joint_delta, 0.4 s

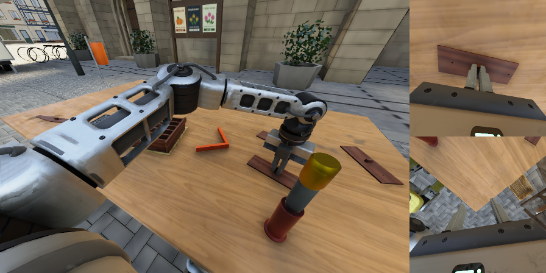R joints 148 61 -110 105 -55 113 -14, 331 -297 1031, 0 0 -100, 87 -49 0, 56. L joints 100 6 -104 72 -76 81 50, 486 -13 779, -1 0 -100, -24 -97 0, 7. Torso joints 231. Base. Head 30 36. Camera 116 43 1120, 70 40 -59, 49 -87 0

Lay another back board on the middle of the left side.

R500499500500500500501500 L536550519545516532471493 B500500500
